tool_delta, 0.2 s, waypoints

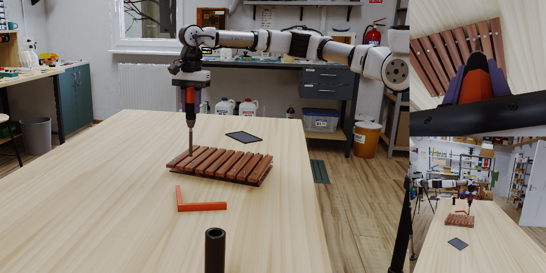R -39 272 1188, 0 100 0, -92 0 38, 31. Base. Camera 494, 0 29 96, 100 -1 0

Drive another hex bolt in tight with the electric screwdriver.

R497490496500501501469 B500500500
